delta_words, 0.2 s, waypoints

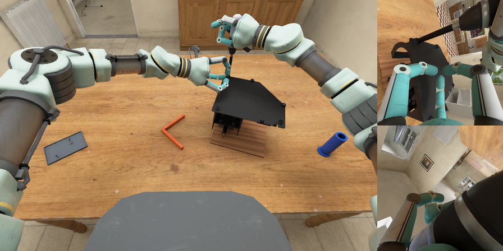R 79 241 625, -83 2 56, -55 14 -82, 2, tips 0 0 136, -5 -3 83, 13 -16 80. L 134 370 520, 92 34 18, 30 -93 21, 13, tips 0 15 132, 12 -7 132, -12 -7 133. Base. Camera 616, 0 77 63, 100 0 0

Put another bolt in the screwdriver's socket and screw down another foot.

R left 1 down 6 tipaway 0 open 1t500500500i515521441m466517441 L away 1 tipaway 0 open 1t500500500i500500500m500500499 B500500501
